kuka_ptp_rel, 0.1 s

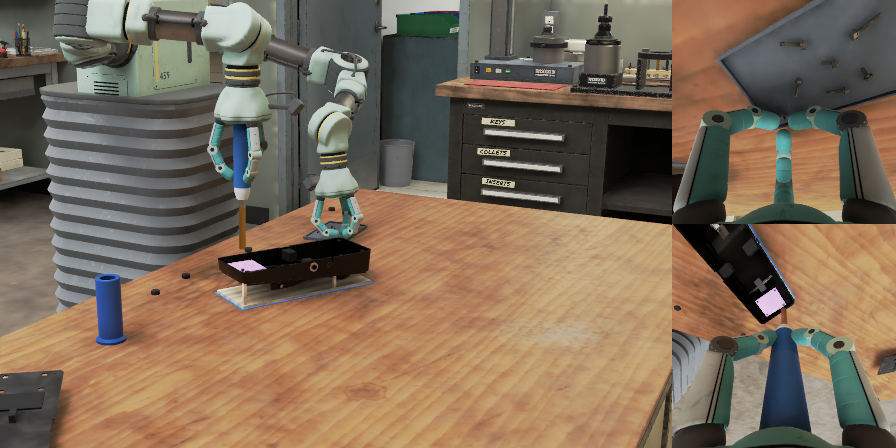R joints 107 52 -111 77 -111 104 -96, 548 -415 237, -1 -1 -100, -7 -100 1, 23, tips 0 -18 145, 16 9 146, -19 11 146. L joints 75 17 -102 91 89 -82 25, 512 28 11, 16 -6 -99, -19 98 -9, 12, tips 0 14 132, 12 -7 132, -12 -7 132. Torso joints 367. Base. Camera 1430 -1774 576, -44 86 -26, 89 46 0

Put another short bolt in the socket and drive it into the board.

R: GRIP(7.7)
L: PTP_REL {A1 -0.26, A2 -0.15, A3 0.01, A4 -0.41, A5 -0.22, A6 0.19, A7 -0.25}
L: GRIP(12.1)
